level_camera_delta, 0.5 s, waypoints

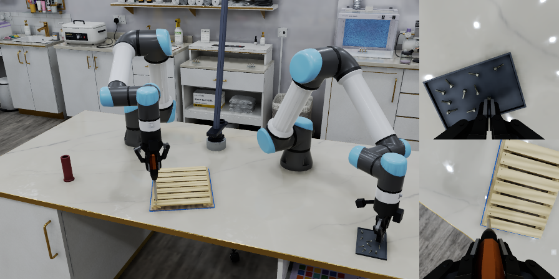R -224 719 1376, 0 100 0, 95 0 31, 31. L 563 876 1133, 0 100 -1, 64 1 77, 2. Camera 905, -1 41 91, 100 2 0

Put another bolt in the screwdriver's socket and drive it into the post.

R500506501500500500490 L500501500500500500498
